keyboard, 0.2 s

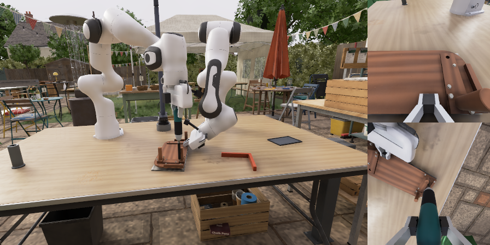R -28 149 726, 1 100 0, 41 0 -91, 31. L 0 346 916, -85 52 8, 10 1 99, 0. Camera 380, -1 25 97, 100 3 0

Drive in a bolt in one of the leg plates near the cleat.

R> a1 x10
